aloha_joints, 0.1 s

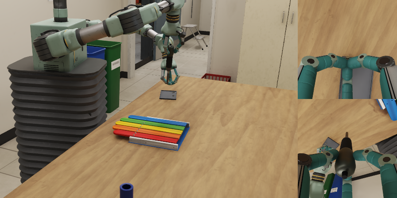R joints 110 5 -88 64 -102 112 16, 535 61 1087, -5 22 -97, -99 -17 2, 28, tips 0 -25 144, 18 9 143, -18 10 143. L joints 98 56 -115 97 -90 56 -128, 543 269 852, 20 -39 -90, -83 -55 5, 0, tips 0 8 133, 7 -4 133, -7 -4 133. Torso joints 308. Base. Camera 621 -1565 1421, -10 94 -34, 99 12 2
[1.716, 0.977, -2.001, 1.694, -1.567, 0.983, -2.226, 0.00, 0.000, 0.008, 0.133, 0.007, -0.004, 0.133, -0.007, -0.004, 0.133, 1.911, 0.081, -1.537, 1.113, -1.773, 1.948, 0.282, 0.20, 0.000, -0.025, 0.144, 0.018, 0.009, 0.143, -0.018, 0.010, 0.143, 0.308, 0.000, 0.000, 0.000]

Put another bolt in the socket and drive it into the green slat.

[1.594, 1.013, -1.884, 1.785, -1.420, 0.757, -2.077, 0.00, 0.000, 0.004, 0.130, 0.000, -0.001, 0.129, -0.002, -0.001, 0.130, 1.905, 0.084, -1.536, 1.121, -1.776, 1.941, 0.289, 0.09, -0.001, -0.009, 0.137, 0.005, 0.002, 0.136, -0.001, -0.003, 0.132, 0.312, 0.000, 0.000, 0.000]
